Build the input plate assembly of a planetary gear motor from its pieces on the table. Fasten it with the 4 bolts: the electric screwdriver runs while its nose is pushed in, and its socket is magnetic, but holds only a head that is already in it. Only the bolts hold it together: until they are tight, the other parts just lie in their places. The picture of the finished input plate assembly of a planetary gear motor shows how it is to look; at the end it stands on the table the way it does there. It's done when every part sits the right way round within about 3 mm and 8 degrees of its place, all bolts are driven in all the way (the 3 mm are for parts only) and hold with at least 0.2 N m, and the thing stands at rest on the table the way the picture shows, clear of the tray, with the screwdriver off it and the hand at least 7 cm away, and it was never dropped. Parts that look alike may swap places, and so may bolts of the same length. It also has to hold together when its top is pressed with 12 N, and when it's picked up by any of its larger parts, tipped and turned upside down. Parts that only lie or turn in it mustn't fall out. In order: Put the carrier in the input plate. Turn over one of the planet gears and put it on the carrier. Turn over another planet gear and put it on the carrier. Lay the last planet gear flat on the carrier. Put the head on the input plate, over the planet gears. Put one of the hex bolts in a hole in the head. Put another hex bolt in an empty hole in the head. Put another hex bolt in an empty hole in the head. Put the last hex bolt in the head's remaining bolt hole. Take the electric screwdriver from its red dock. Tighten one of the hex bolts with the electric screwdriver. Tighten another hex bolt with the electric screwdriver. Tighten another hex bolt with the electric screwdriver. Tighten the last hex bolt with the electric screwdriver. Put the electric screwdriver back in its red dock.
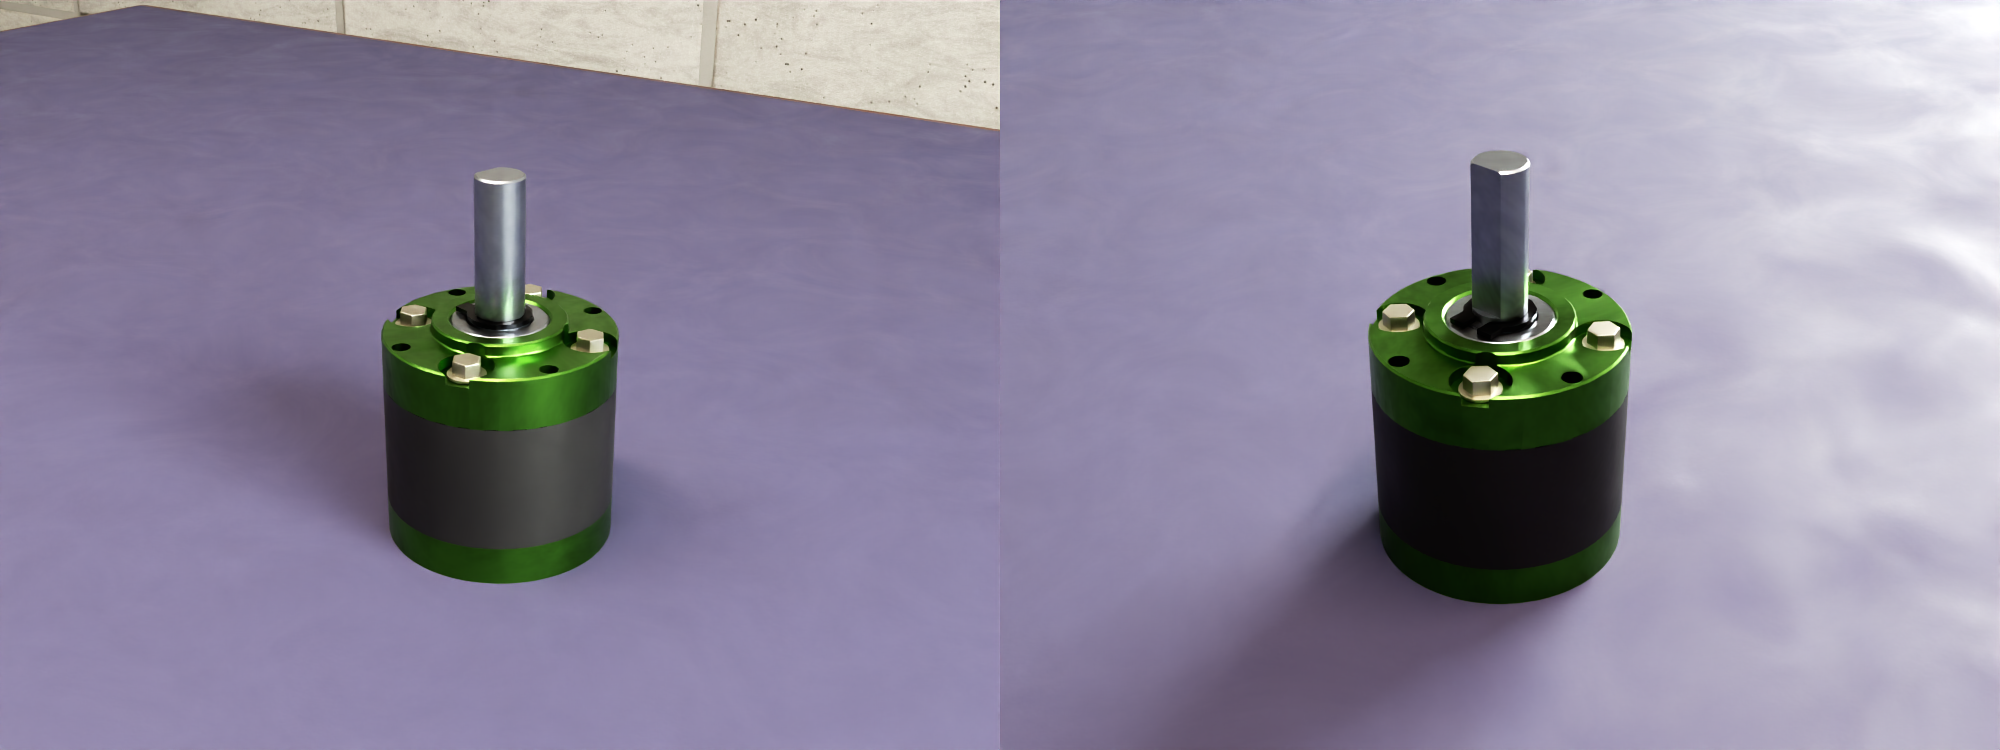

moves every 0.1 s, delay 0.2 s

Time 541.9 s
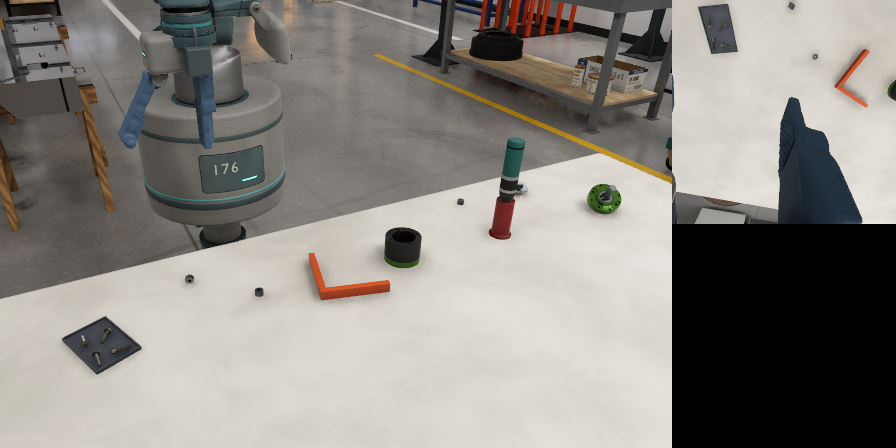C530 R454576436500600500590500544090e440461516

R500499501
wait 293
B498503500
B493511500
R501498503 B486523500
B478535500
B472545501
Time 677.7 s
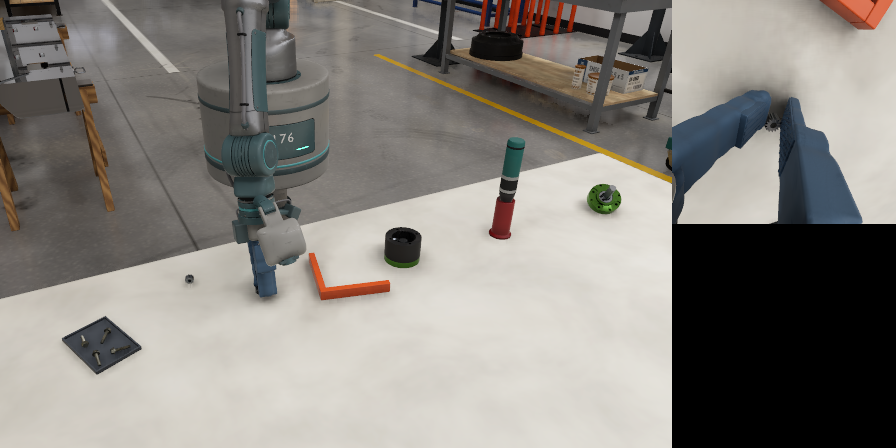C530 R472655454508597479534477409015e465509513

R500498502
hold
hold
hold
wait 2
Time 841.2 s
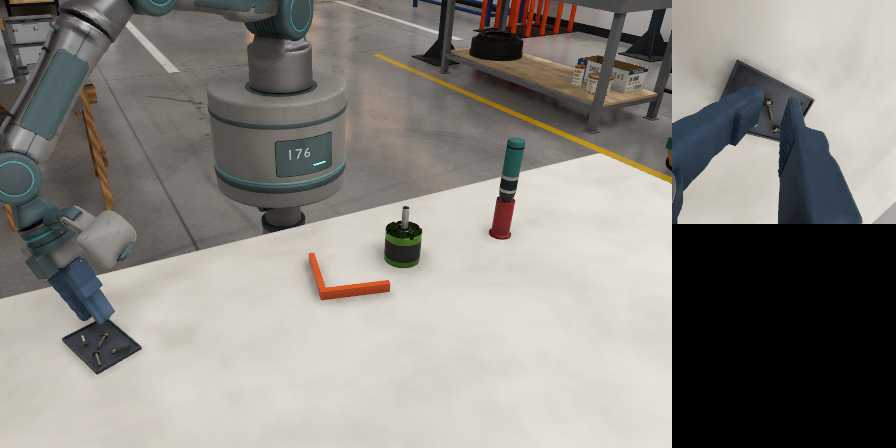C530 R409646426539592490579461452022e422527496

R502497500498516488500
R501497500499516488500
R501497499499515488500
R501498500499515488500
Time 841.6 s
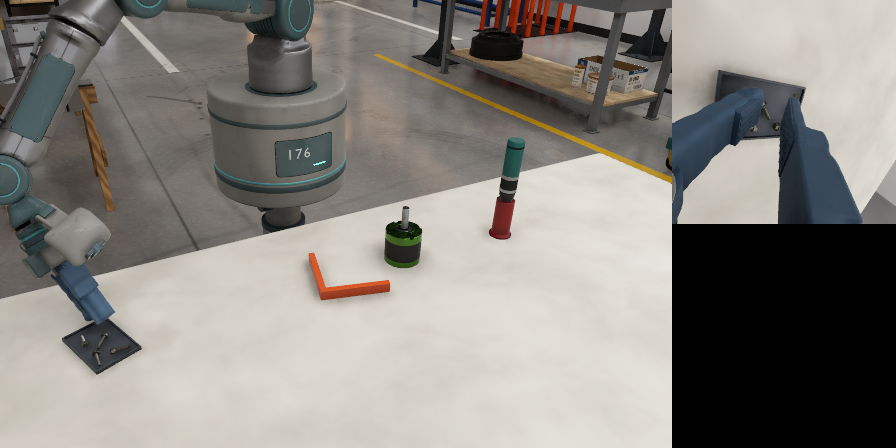C530 R410646425550584478558448437022e417528499

R501497500499516488500
R501497499500516488500
R501497499500515488500
R501497499500515488500
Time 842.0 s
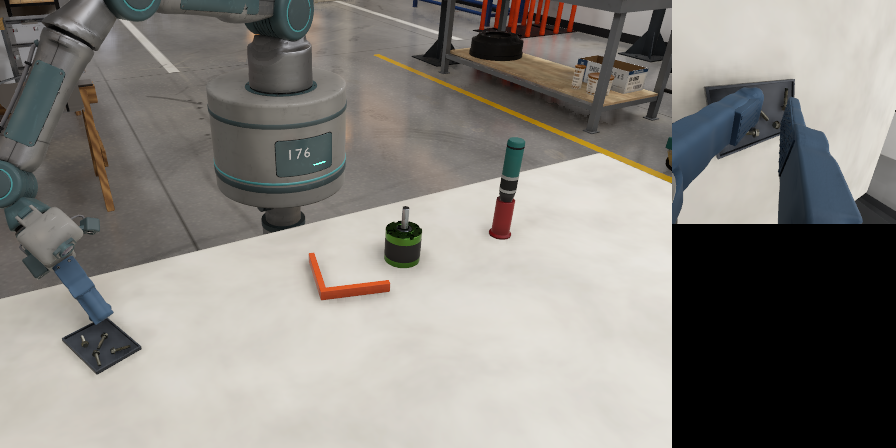C530 R410645424557574465533440427022e413530501

R500497500500516488500
R500497499500516488500
R500498499500515488500
R500498499500515488500
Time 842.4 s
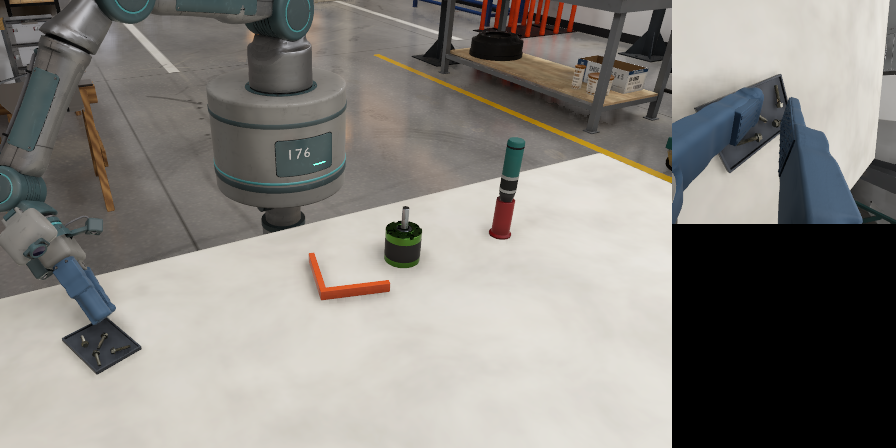C530 R410645424560564452506437423022e410531503

R500498500500516488500
R500498500501516488500
R500498500501515488500
R500498499501515488500
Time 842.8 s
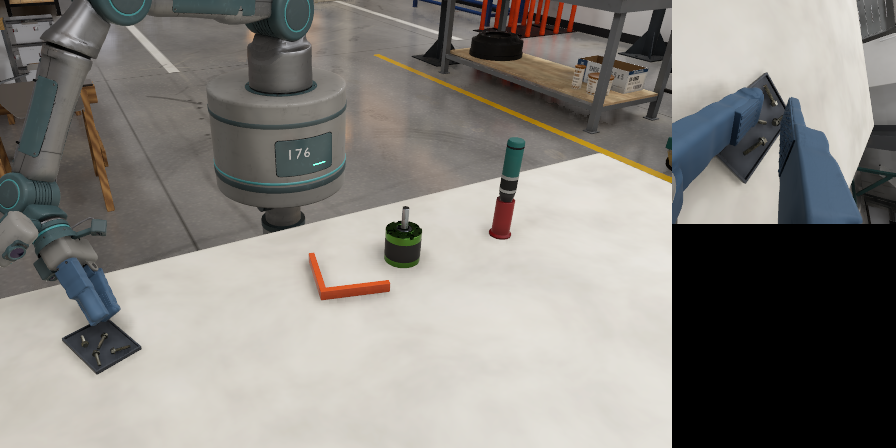C530 R409645423558554439478438424022e408532505

R500498499501515488500
R499498499501516488500
R499498500501516489500
R498498500501516489500
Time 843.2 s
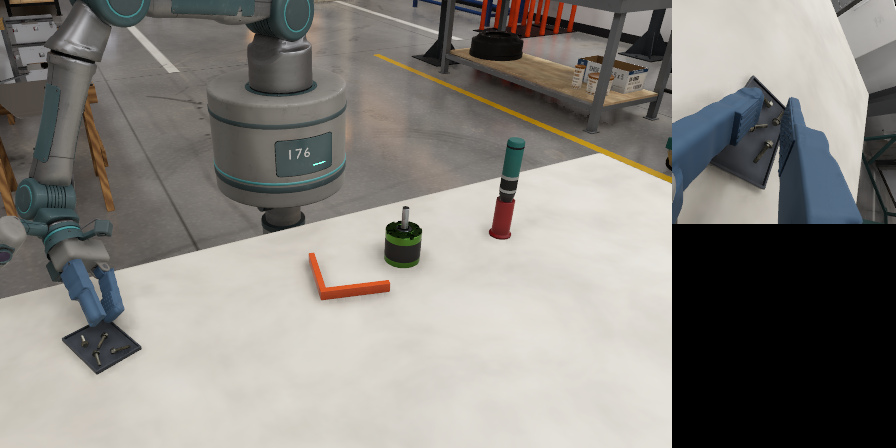C530 R409645422552546428452446431022e407533505

R499498499502516489500
R499498499502516489500
R499497500501516489500
R499498501501516489500
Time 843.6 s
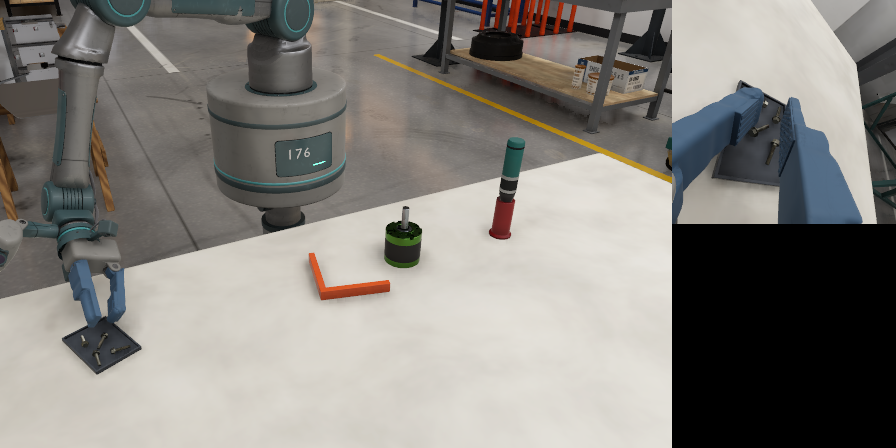C530 R408645421541540418429457444022e407533505

R498499500502516489500
R498499500502517490500
R498499500502517491500
R499499501502517491500
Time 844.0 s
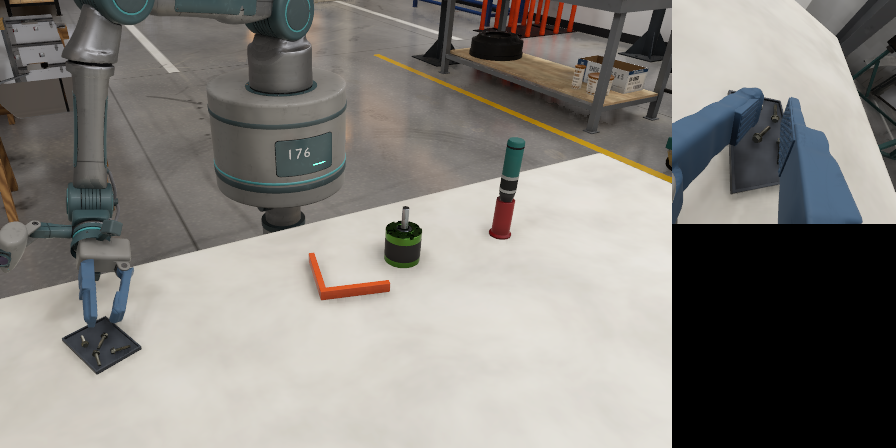C530 R407644421527536411412471462022e409532504

R498499500501518491500
R497499501501518492500
R497500501501518492500
R498501501501517493500
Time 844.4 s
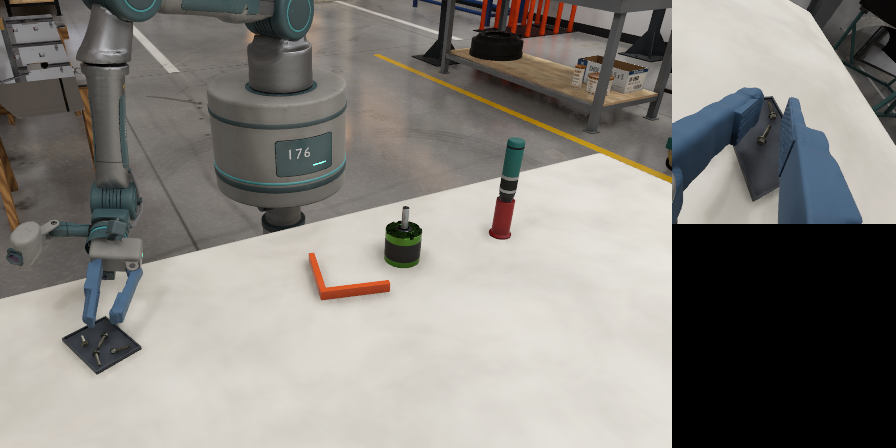C530 R407645421509535407403484485022e414530501

R499506501500511496500
R500509501500505499500
R499507501
hold
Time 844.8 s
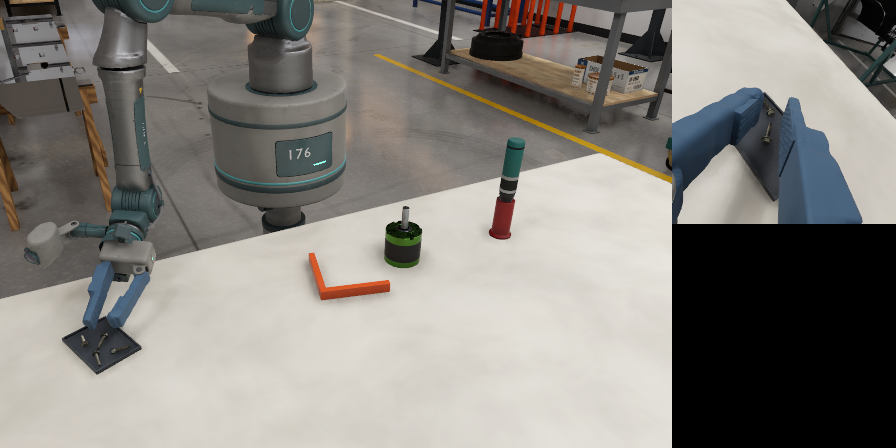C530 R406647421494536407400492504022e419530497

R501499501500500500500
hold
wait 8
R500499501500500500493
R501502501
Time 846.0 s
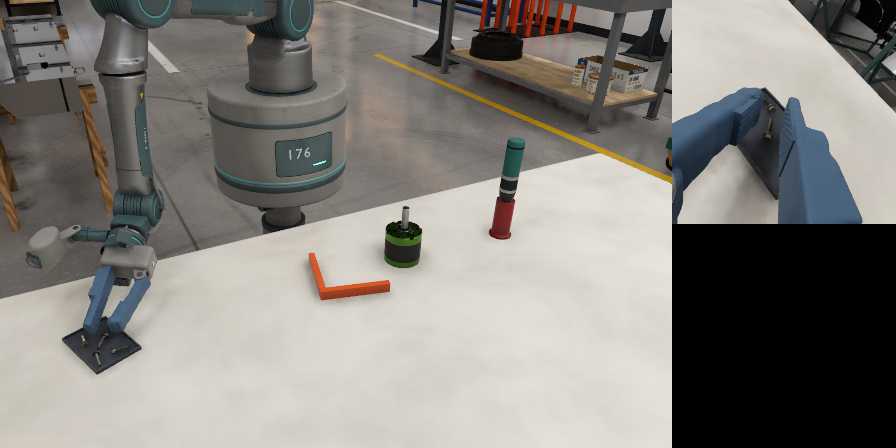C530 R406648421493536407400492504022e420532496

R501506500500499500500
R501508500
R500508500
R501506501
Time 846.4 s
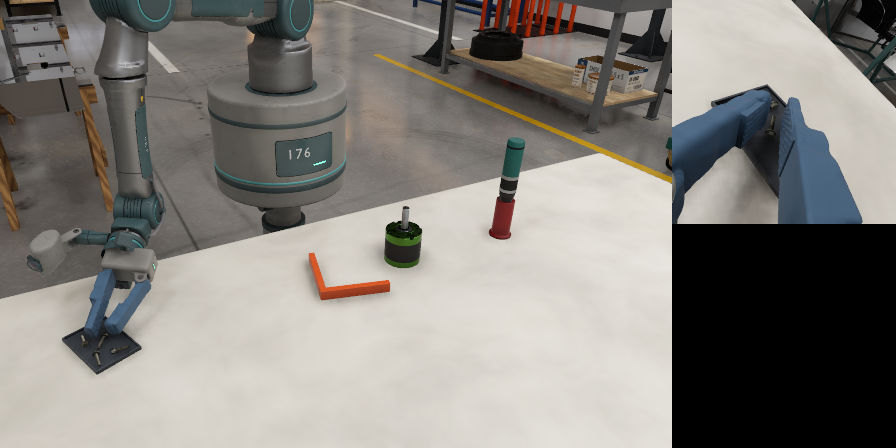C530 R406651421494537407400492504015e420533496

R501504501
hold
hold
hold
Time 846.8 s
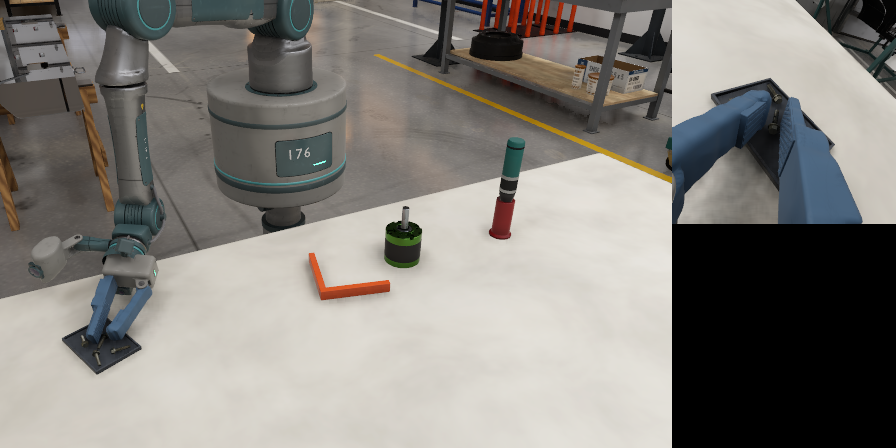C530 R406653420494536407400492504015e419536496

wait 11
R500500501500500500493
hold
hold
hold
hold
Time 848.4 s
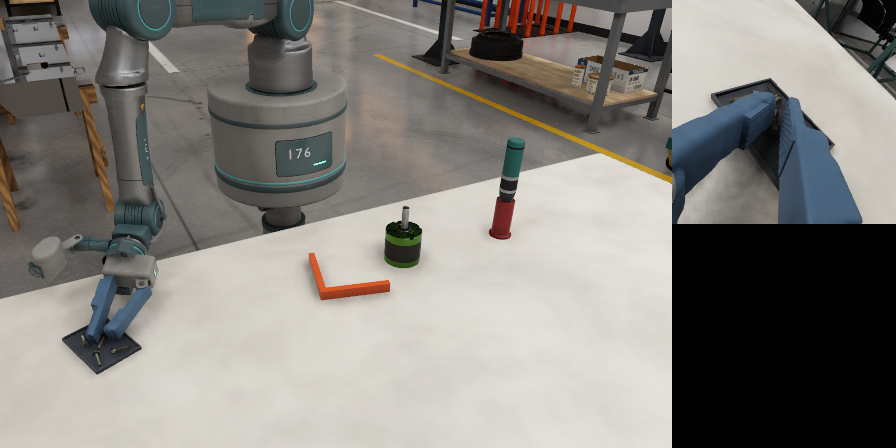C530 R406653420494536407400492503010e419537496

R500500501500500500497
R500499501500500500497
R500498501500500500497
R500496501500500500497
R500494501500500500497
R500492501500500500497
R501490501500500500497
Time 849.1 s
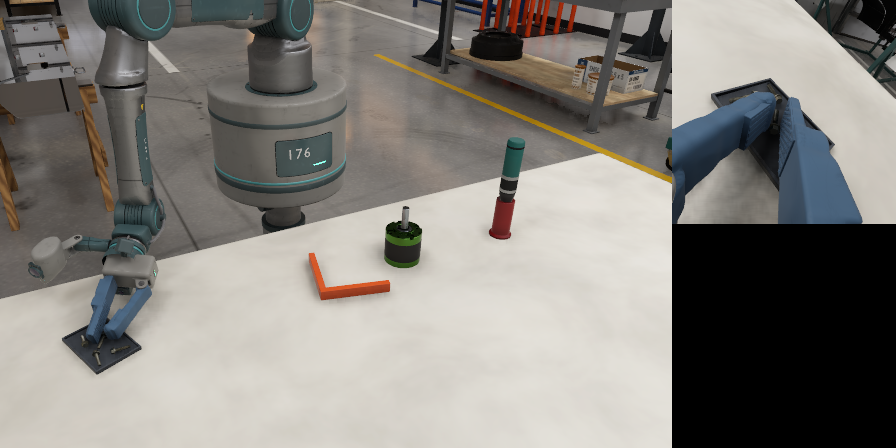C530 R406653420494536407400492503010e419536496

R501490502500500500497
R501493501500500500497
R500496501500500500497
R500498501500500500497
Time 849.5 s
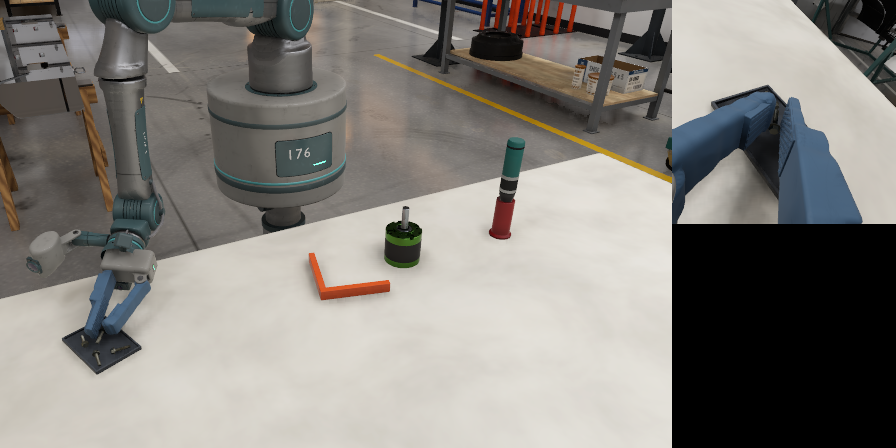C530 R406650420494536407400492503010e419533496

R500498501500500500497
R500498501500500500497
R500498501499500500497
R500499501499500500497
R501499501500500500497
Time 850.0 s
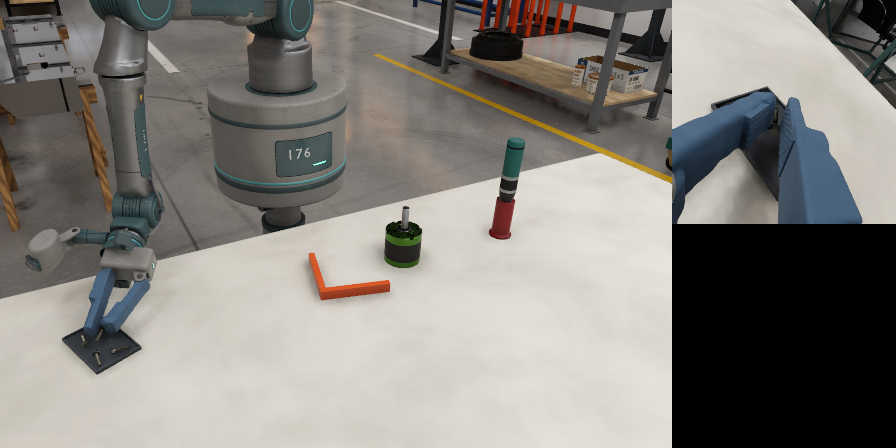C530 R406649420494536407400492503010e419533496

hold
hold
R500498501500500501497
hold
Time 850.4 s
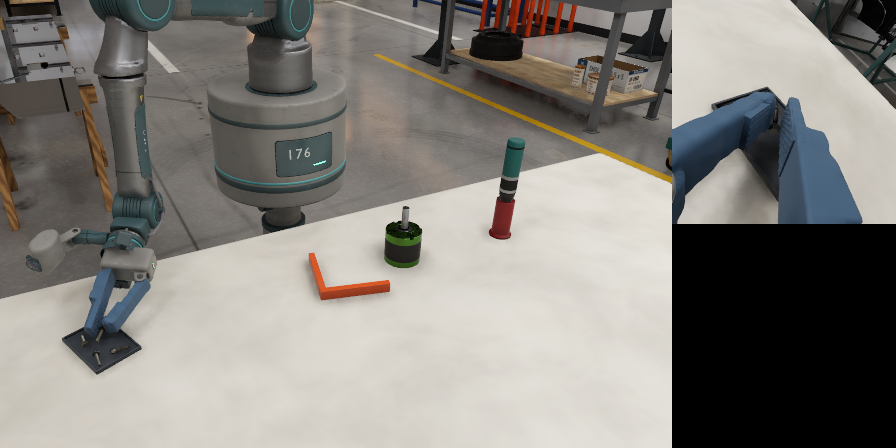C530 R406649420494536407400492503010e419533496

R500498501500500500497
hold
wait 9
R503495500499499500500
R508489499499498499500
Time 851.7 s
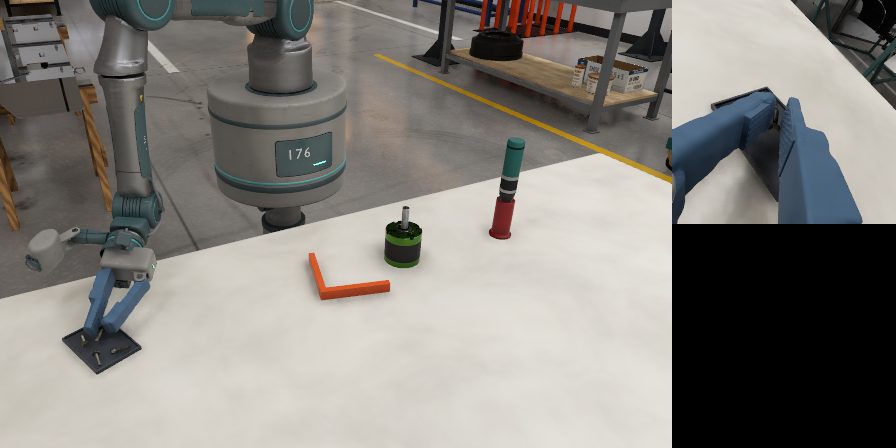C530 R406649420494536407400492503010e419533496

R517481496500495497500
R527475493500491495500
R536472490500487493500
R542471488501484492500
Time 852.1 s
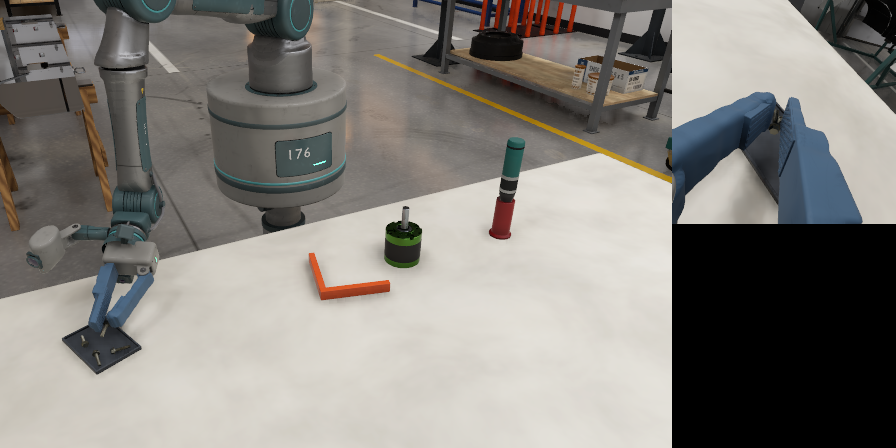C530 R410645419499536407400494499010e421529496

R545470488502482492500
R546469488502481493500
R545471490503480494500
R545474493504480495500
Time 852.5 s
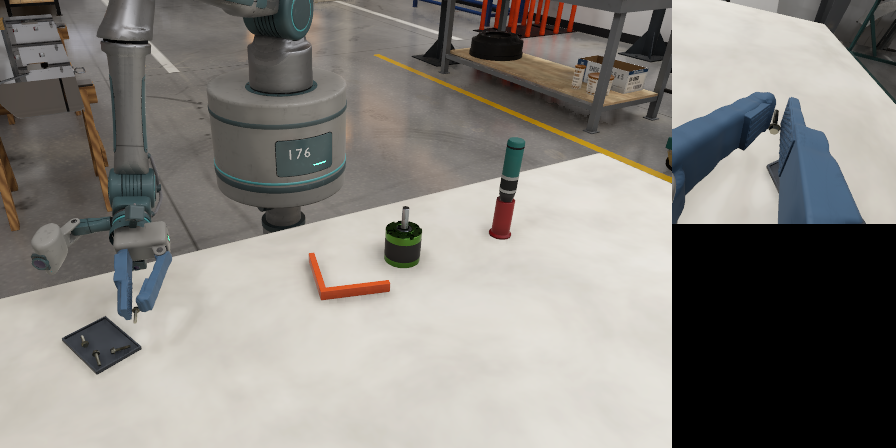C530 R427633413523536410403505477010e425520497

R545476496506480497500
R546477498507481499497
R546480502508481501497
R546483506508481502497
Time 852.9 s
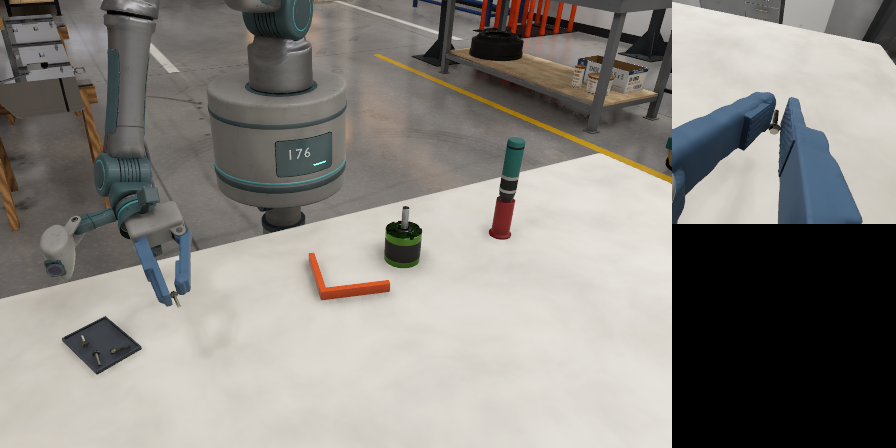C530 R445623409548540422413513453010e431513497

R544486509509482503497
R541488510509483505497
R540490512509484507500
R539492515509484508497
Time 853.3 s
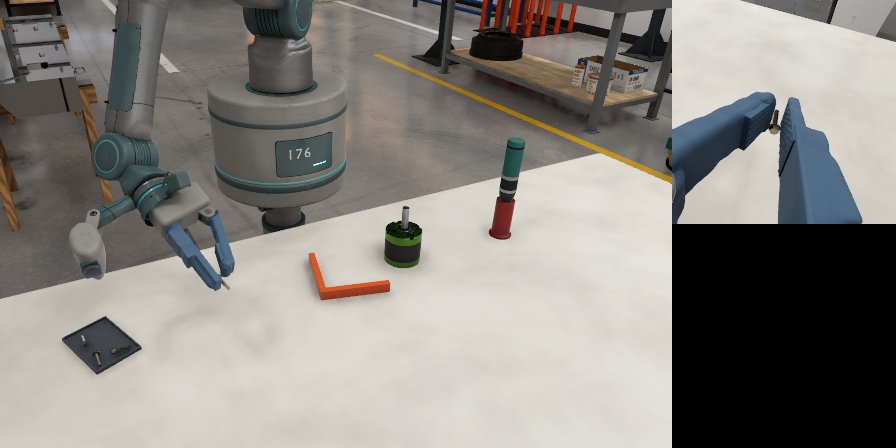C530 R464617411565550442427518434010e439506497

R538494517510485509500
R538496517509485510500
R537497517508486512500
R536500519508486513500
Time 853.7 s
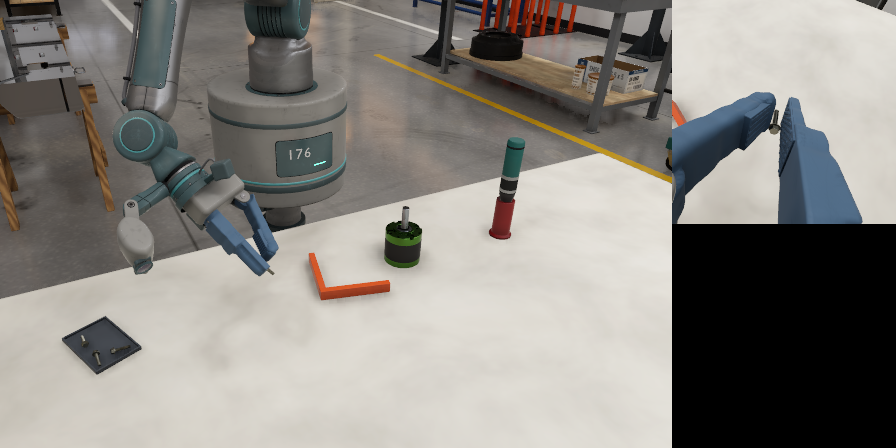C530 R480615416568564464440520422010e449500497

R535500519507487514500
R533501519506487514500
R532500520505488515497
R532500522504488515500
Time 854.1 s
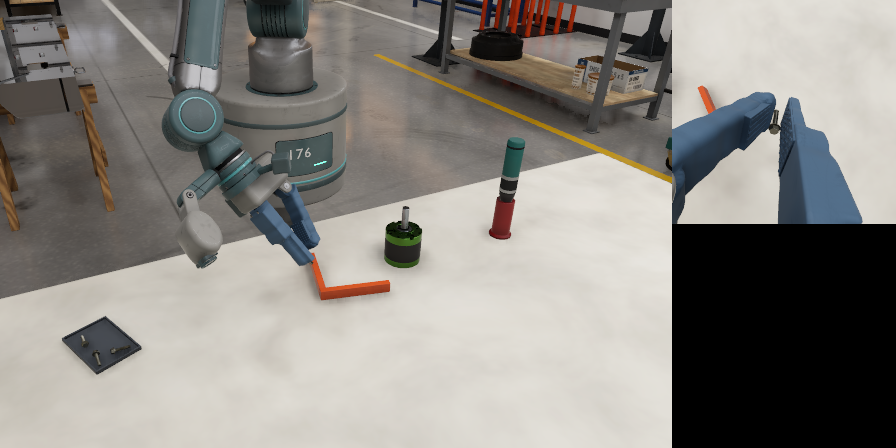C530 R494615423560578484453519414010e461495498

R532501524503488516500
R531502524502488516500
R531502524501488516497
R532502525500488516497
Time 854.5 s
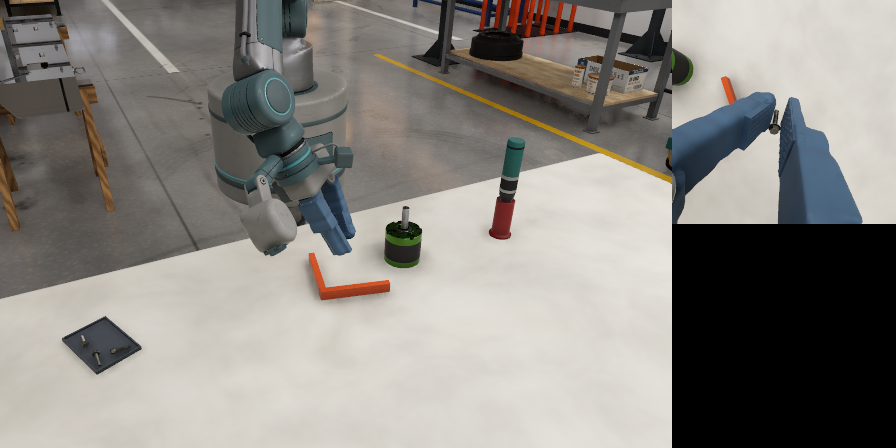C530 R508616431543590498464515408010e474491500

R531502527499487516500
R529503530498487515497
R527505532498487515500
R526506533497487515497
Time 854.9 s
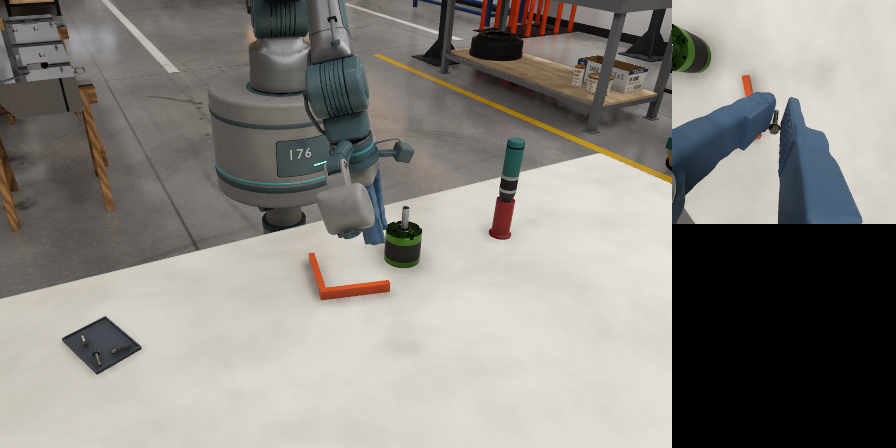C530 R520618441522597504479509403010e489488504

R525508536497487514500
R523510540496486513497
R521510544496485513500
R519510546496484512497
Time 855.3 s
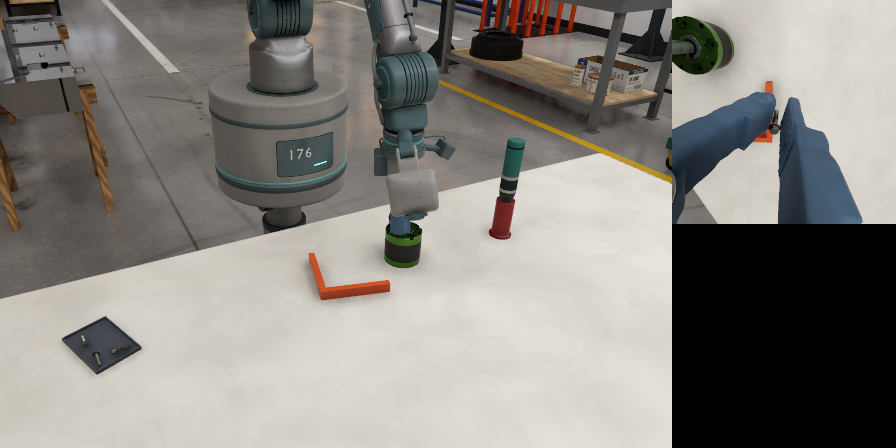C530 R531621454501600502496502400010e502486510

R517511546497485511500
R515513543498485509500
R513514537499487507500
R511514531499489505497
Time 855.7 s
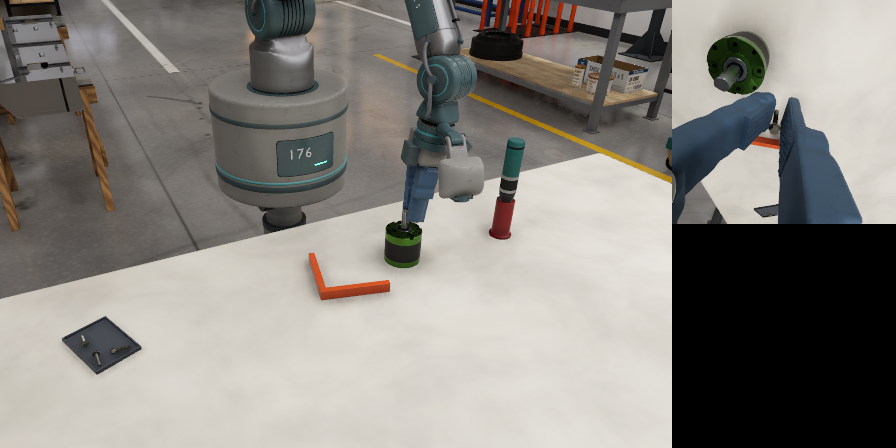C530 R540626472485599495518498402010e515484519

R508512523499492504500
R505512516500495502497
R503509509501498501497
hold
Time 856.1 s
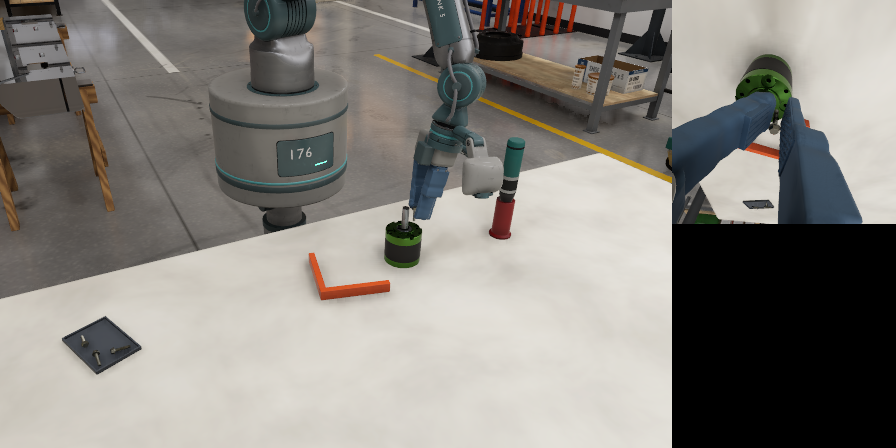C530 R545632484478597490532498405010e525486525

hold
hold
hold
hold
hold
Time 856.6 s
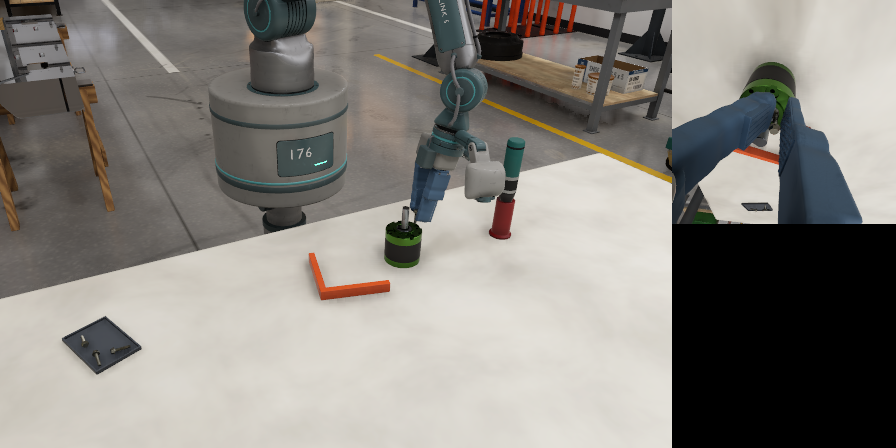C530 R545634485478597491533499406010e527488525

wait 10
R499500502
R501502506499500499500
R502505509
R502506508
R502506506499500500500
R501505503
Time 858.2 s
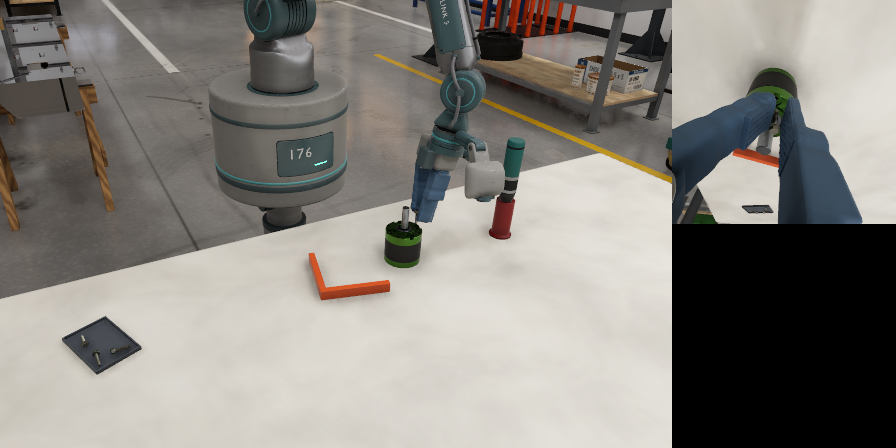C530 R546636487479597490533498406010e528488525

R500504501
R499502500
hold
hold
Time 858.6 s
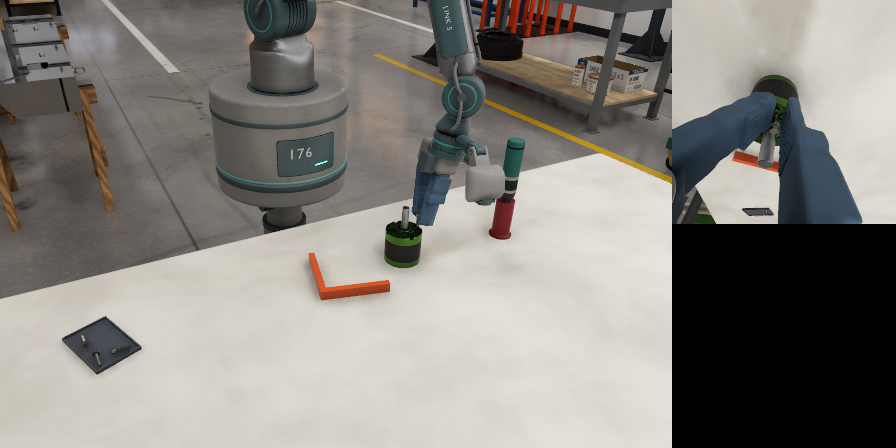C530 R547638488478597490533497406010e530490525

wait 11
R499500501
hold
R499500500
R499500500
hold
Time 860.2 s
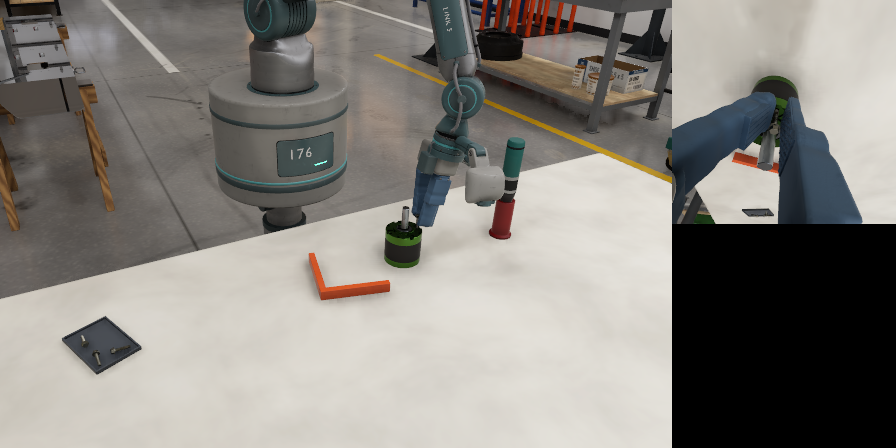C530 R547638488478597490533497406010e530491525

R499500501
hold
R499500501
hold
R499501500
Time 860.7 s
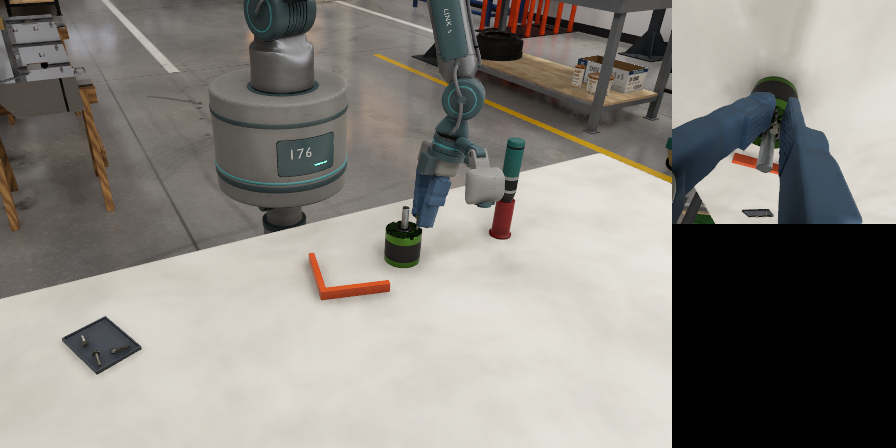C530 R547639488478597490533497406010e530491525

hold
R499500500500500500497
R499500501
R499500501500500500497
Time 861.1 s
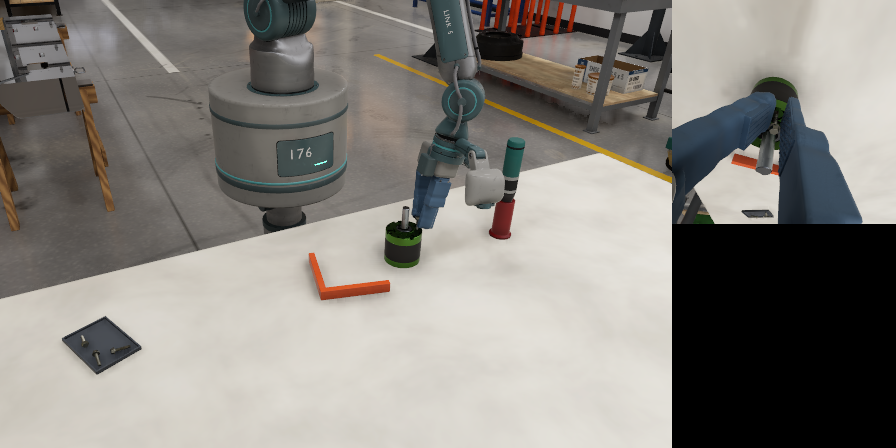C530 R547640488478597490533497406010e531491525

R499500501500500500497
hold
hold
hold
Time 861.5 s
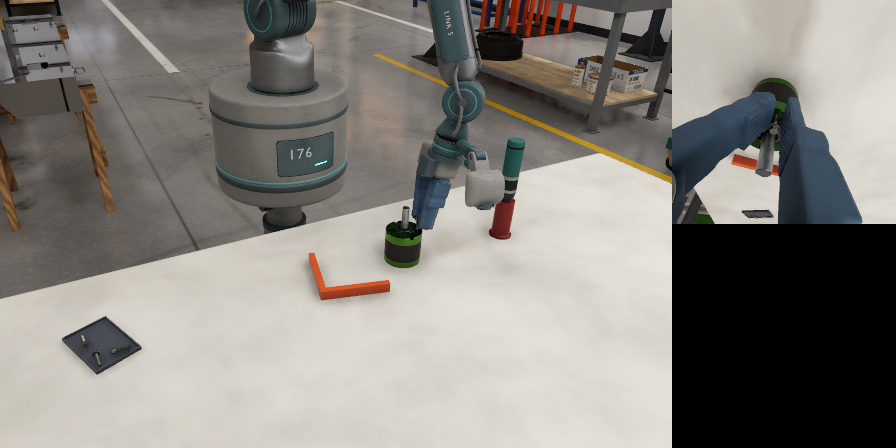C530 R547640488478597490533497406010e531492524

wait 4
R499499501500500499514
R499499501500500499506
hold
R499499500
R499499500
hold
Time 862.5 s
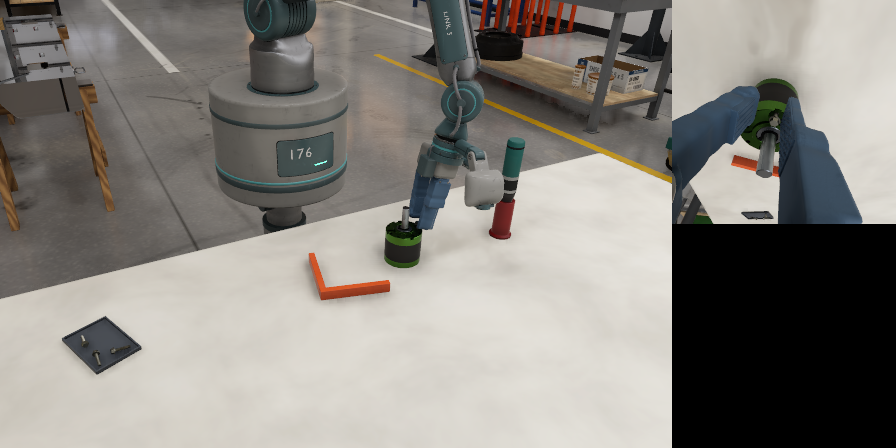C530 R547640489479597490533497406015e531492524

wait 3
R499498499
R499496499
R499493499
R499491500
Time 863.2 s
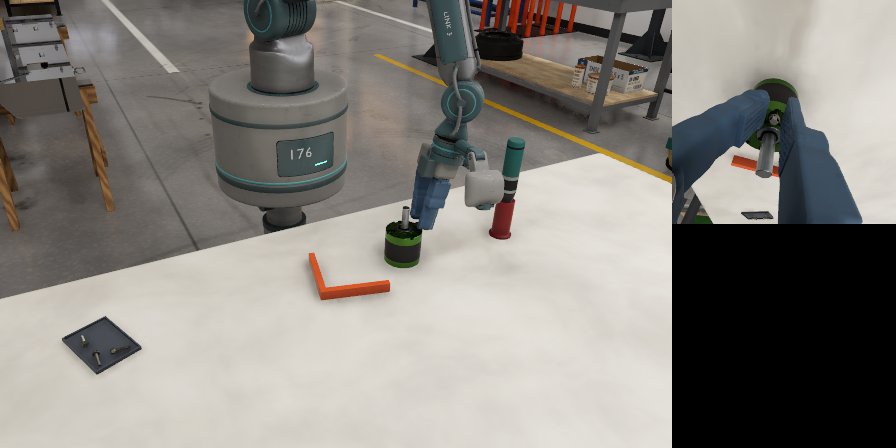C530 R547640488479597490533497406016e531492524

R499489500
R499488501
R499491501
hold
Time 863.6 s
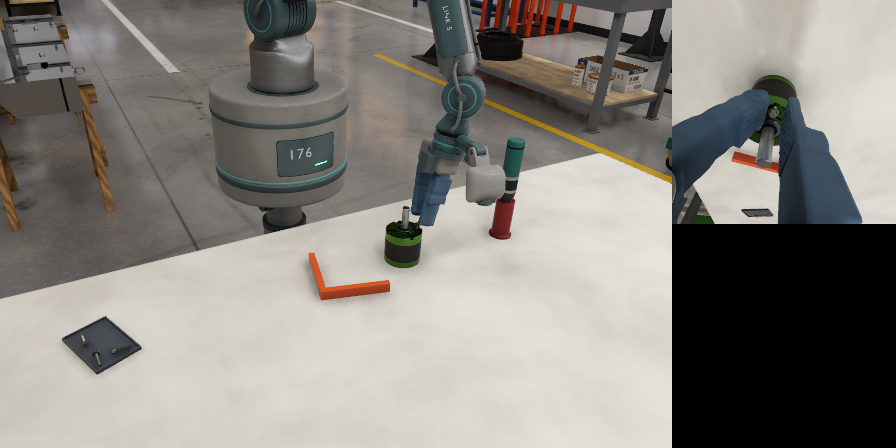C530 R547637488479597490533497406016e530490525

R499499500
hold
hold
hold
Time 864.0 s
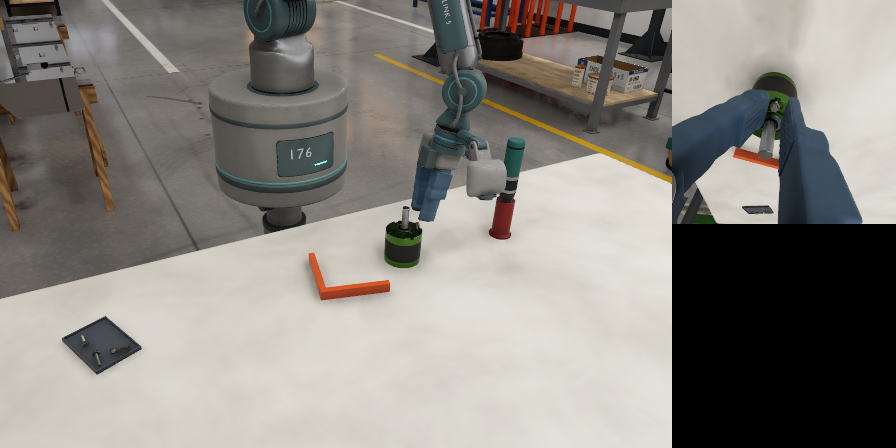C530 R547635488479597490533497406016e529488526

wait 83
R498493500
R498485500
R498476497500502499500
R498470492499505496529
R498473484498510494500
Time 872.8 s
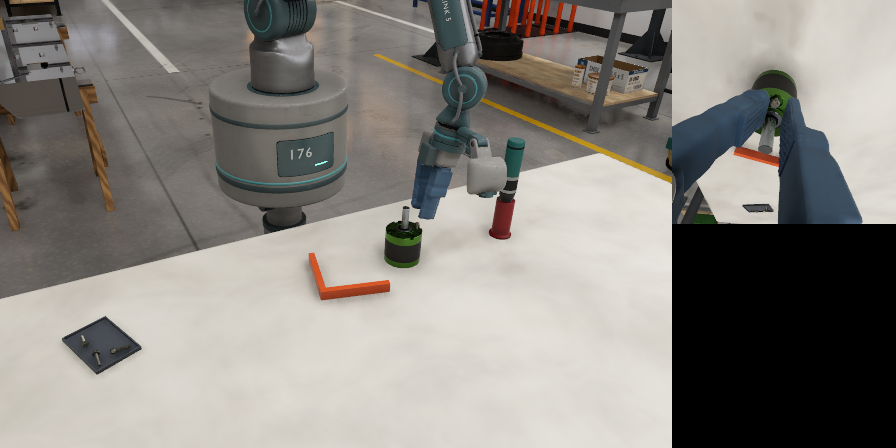C530 R547633488479597490533497406016e528487527

R499481478498514492500
R499491474499517491500
R498496473499517490500
R496499474499517491500
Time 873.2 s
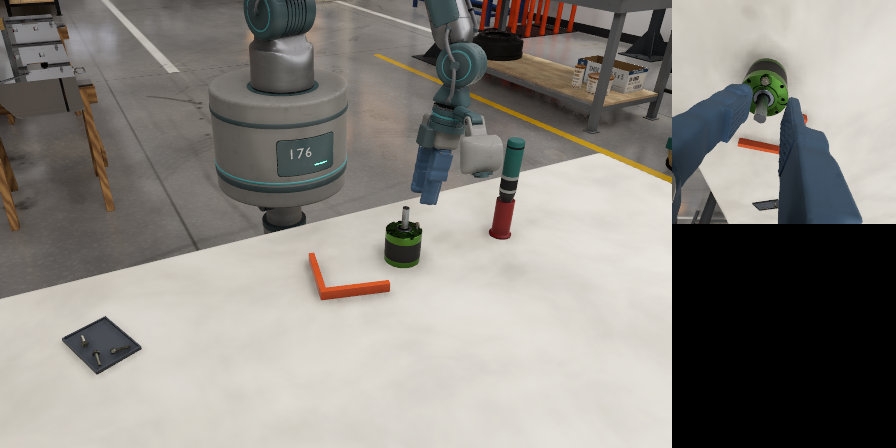C530 R547623482485598490520493402047e521481528

R495500476499518491500
R493502476499518492500
R492503476499518492500
R492503476498518492500
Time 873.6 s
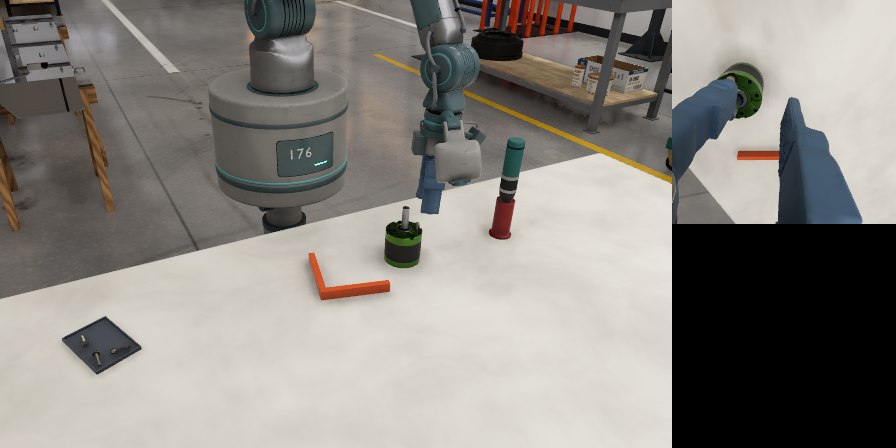C530 R546623471496600491494491401045e515481522

R491502477498518492500
R490501478498518492500
R489500479499518492500
R488500480499518492500
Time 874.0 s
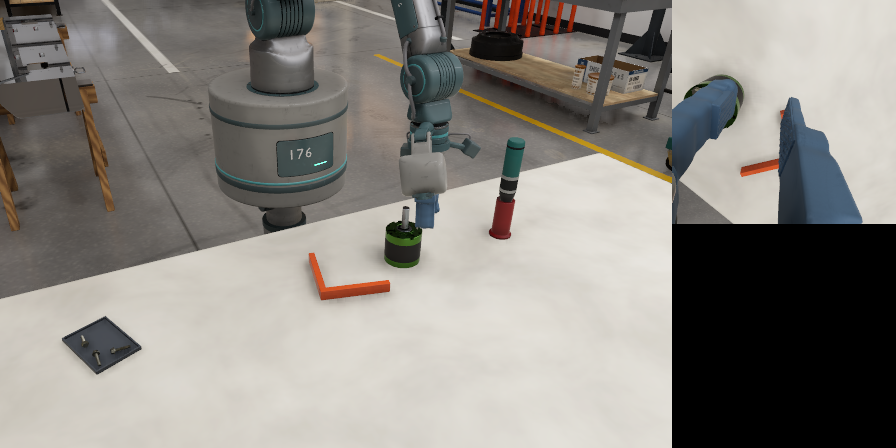C530 R542624461504599489468491406045e510483517

R488501480498518492500
R486502480498518493500
R486501478498518493500
R483500476497518494500
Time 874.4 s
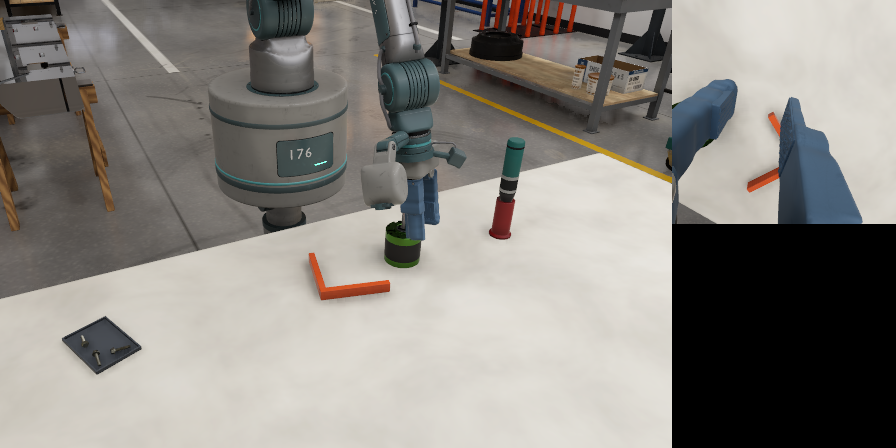C530 R537625452512598486444495417045e505485513

R479501474496518494500
R473502471494518495500
R466503468492517496500
R461502466491515498500
